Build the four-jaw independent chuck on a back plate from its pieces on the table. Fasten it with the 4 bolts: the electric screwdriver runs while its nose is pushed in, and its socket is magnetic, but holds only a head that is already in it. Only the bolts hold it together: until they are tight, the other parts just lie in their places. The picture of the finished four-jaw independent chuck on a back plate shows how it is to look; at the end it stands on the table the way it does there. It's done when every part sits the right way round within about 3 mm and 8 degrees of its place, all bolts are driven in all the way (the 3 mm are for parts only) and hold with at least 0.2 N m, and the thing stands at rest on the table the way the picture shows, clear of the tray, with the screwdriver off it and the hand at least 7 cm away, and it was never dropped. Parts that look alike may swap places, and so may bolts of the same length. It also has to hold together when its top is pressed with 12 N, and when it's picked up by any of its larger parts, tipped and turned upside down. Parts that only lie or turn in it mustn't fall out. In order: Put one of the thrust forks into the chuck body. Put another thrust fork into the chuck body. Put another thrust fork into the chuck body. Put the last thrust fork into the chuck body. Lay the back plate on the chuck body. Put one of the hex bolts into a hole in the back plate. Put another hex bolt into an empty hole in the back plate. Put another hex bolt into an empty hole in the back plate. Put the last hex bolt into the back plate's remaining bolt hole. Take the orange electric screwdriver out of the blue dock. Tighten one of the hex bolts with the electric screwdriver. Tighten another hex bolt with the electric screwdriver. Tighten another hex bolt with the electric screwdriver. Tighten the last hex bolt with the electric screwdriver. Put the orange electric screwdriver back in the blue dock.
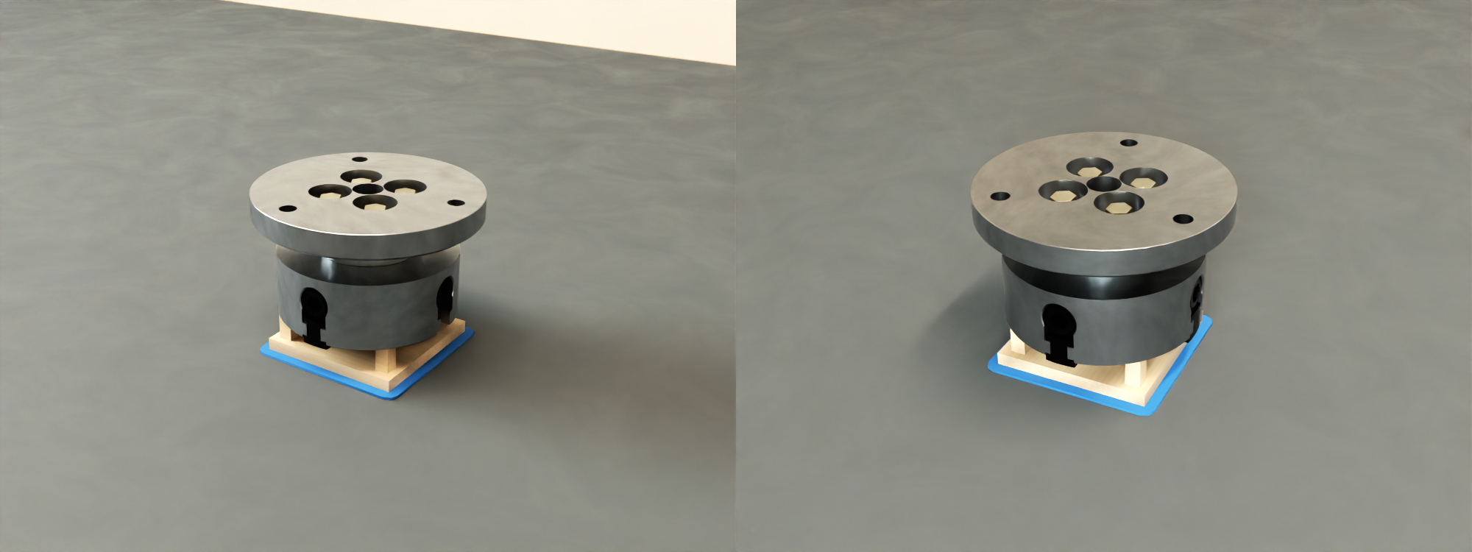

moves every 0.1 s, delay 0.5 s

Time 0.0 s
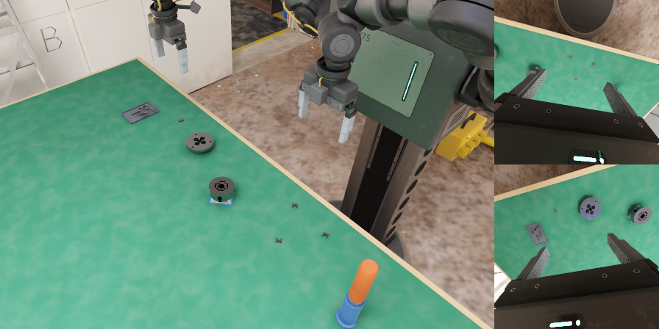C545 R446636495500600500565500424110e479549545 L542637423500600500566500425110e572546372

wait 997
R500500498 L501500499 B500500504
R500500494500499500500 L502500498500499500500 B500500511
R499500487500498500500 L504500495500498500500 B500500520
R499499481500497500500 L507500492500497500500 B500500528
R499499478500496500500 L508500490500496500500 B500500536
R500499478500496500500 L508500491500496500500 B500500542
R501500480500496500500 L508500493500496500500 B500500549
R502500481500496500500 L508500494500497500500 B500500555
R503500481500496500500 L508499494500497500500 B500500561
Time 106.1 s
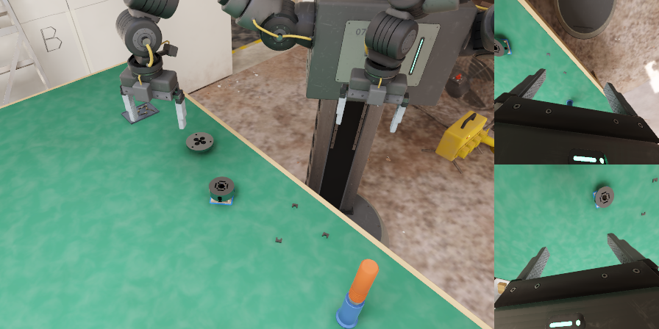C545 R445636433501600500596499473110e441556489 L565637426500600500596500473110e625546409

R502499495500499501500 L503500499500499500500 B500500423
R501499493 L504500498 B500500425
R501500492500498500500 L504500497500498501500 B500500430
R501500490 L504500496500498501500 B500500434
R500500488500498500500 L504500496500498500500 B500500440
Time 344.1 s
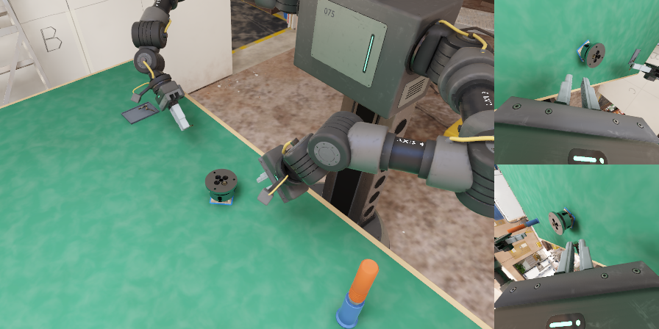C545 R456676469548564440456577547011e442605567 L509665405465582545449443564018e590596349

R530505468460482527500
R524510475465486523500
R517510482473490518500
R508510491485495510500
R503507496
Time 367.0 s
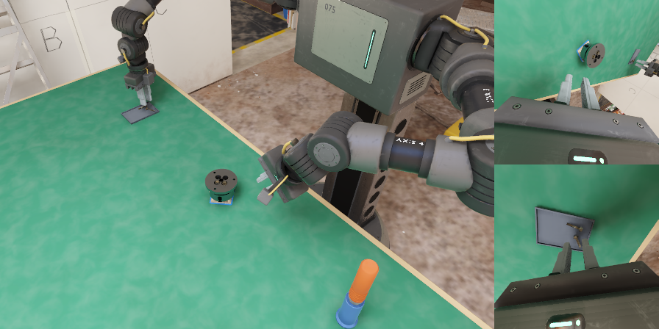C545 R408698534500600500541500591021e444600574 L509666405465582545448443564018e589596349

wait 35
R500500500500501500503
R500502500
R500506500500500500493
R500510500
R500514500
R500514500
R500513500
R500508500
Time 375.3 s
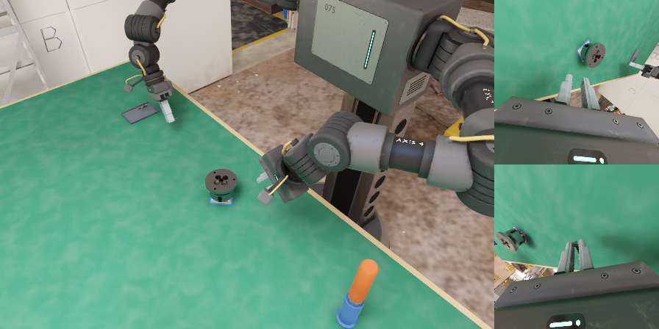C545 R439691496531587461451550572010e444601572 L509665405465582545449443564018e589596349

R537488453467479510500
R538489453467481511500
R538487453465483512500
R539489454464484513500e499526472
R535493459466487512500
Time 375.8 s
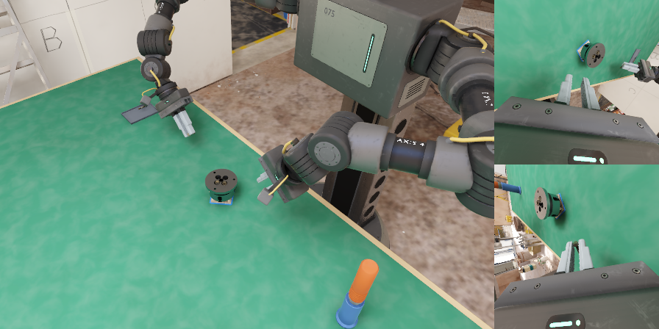C545 R458686473547567442424564512010e442607567 L509665405465582545449443564018e590596349

R529498465471490511500
R519502477479494508500
R508505489
R502505498
R500503500
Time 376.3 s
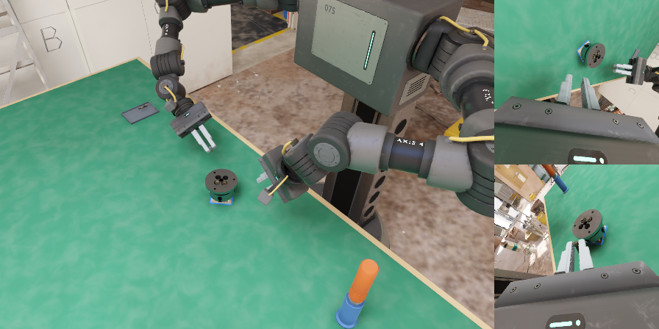C545 R476680450558540429419537455010e441618556 L509665405465582545449443564018e589596349

hold
hold
hold
hold
hold
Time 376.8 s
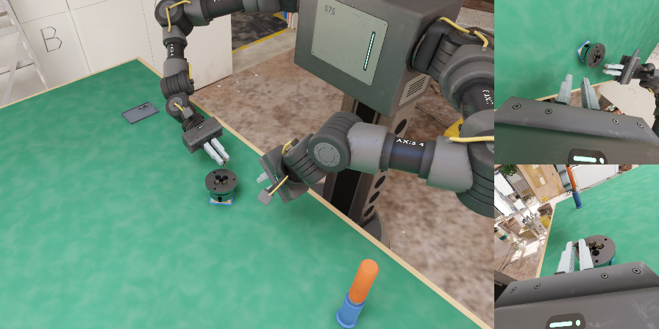C545 R484680440561525425421512439010e442627548 L509665405465582545449443564018e589596349

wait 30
R500500498
R501501493499499501500
R502502488498499501500
R502502485498499501500
R502503487498500501500
R502504491
R502505496
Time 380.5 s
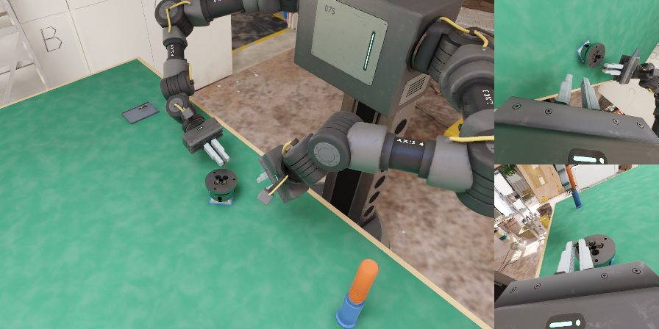C545 R484681440561525425421512440010e442627547 L509665405465582545449443564018e589596349

R500505498
R500505500
R501506500
R501506500
R501506499
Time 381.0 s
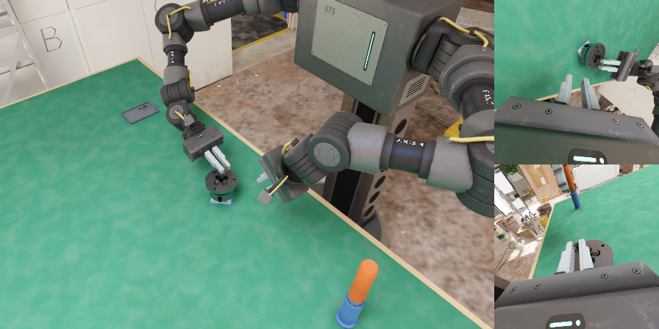C545 R485682434562524425422509438010e443629542 L509665405465582545449443564018e589596349

R500505500
hold
R500501500499500499500
R501500500498500498500
R501500500497500498500
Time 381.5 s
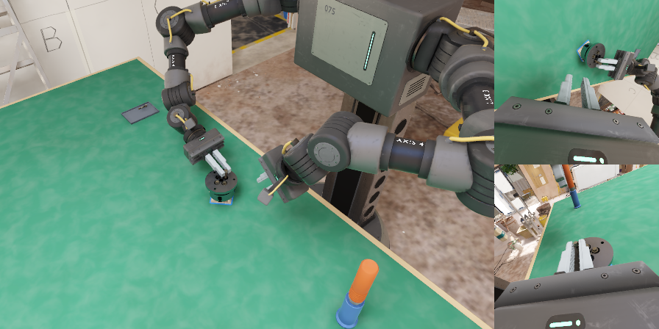C545 R485685434562524425422509439010e443631541 L509665405465582545449443564018e589596349

R500500500496500497500
R499501501495500496500
R498501501494500495500
R499502501495500496500
R499502501
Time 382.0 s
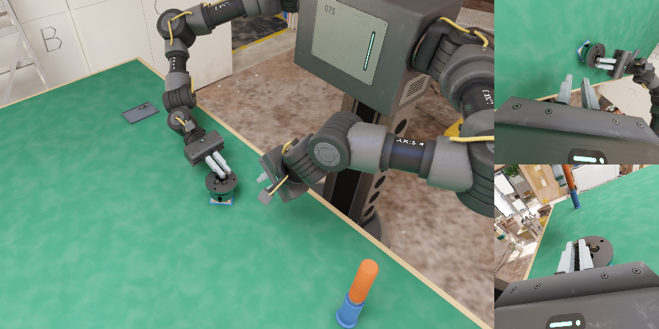C545 R485686434562522425422509438010e444633541 L509665405465582545449443564018e589596349

hold
hold
hold
hold
hold
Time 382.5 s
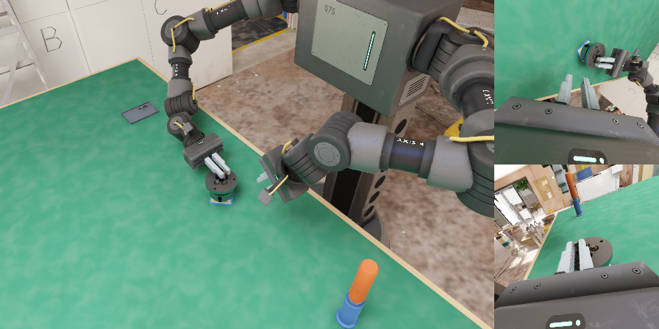C545 R485687434563511423422509438010e446639542 L509665405465582545449443564018e590596349

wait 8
R500501500
hold
hold
hold
hold
hold
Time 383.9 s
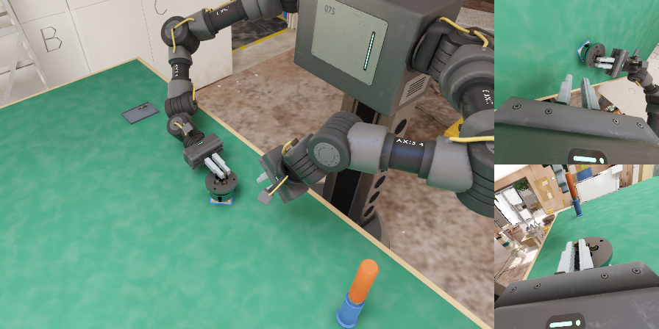C545 R485687434563511423422509438010e446639542 L509665405465582545449443564018e589596349

R500499500500500499514
R500499500500500499507
hold
hold
hold
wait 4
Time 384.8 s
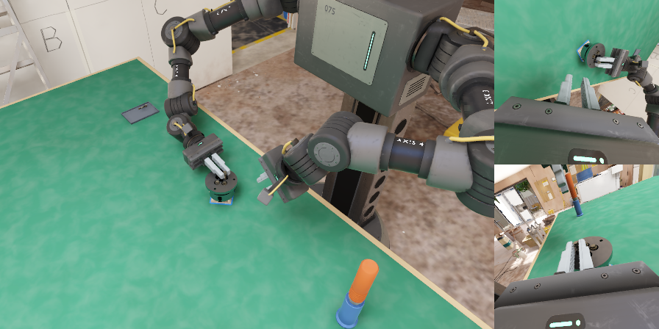C545 R485687434563511423423510438010e446639541 L509665405465582545449443564018e589596349

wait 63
R500500501
R498498502
R495495505
R490490511504501498500
R485488518510502494500
R479492527523506485500
R476498534534509477500e494472531
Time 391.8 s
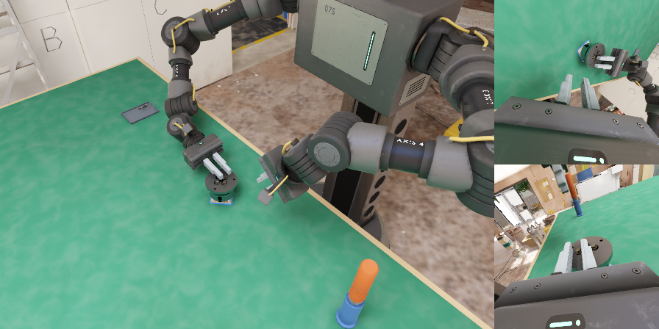C545 R485687434563511423423510438017e446639541 L509665405465582545449443564018e589596349

R474500536541513473500
R474501535541515473500
R474503535541518474500
R473504536540520474504
R473504538539522475500
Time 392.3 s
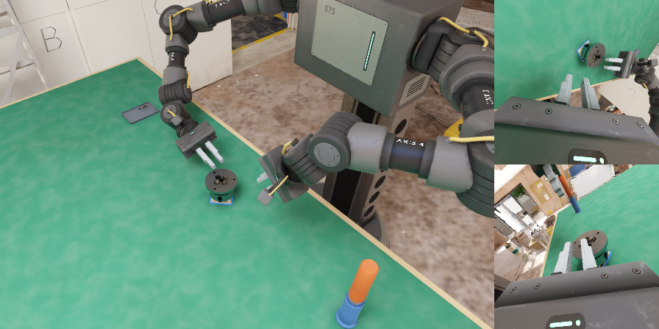C545 R478683443561518423422533446017e444634549 L509665405465582545449443564018e590596349

R473505539537525476500
R473505538536528476497
R472505538536530477500
R472505537534531478500e503483515
R471506537533534480500
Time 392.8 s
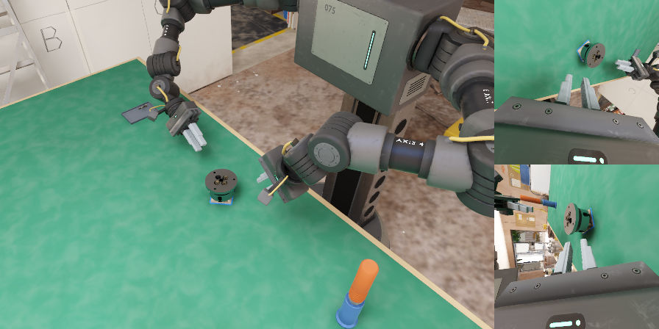C545 R465684461553544428444583510021e443621564 L509666405465582545449443564018e589596349

R470505537531536481500
R470504538530538482500
R471504538528539484500
R471504538527541485505
R472503538525543487500
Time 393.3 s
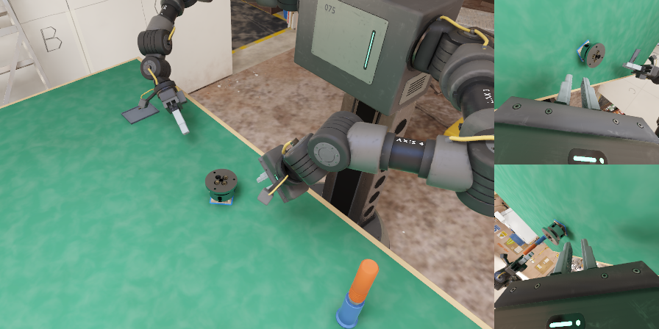C545 R451687480541566438500569573018e445613575 L509665405465582545449443564018e589596349

R472503539523545488500
R471504539521546490500e504492509
R470504539519547491500
R470504537517547493500
R470505537516549495500
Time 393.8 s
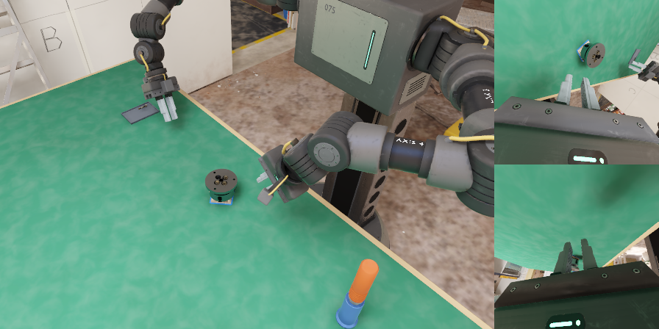C545 R436689499526584452567520571020e448608582 L509665405465582545449443564018e589596349

R470506537514550497503
R471506537512550499500
R473506537510550501500
R475506534508548502496
R480509526505540503500
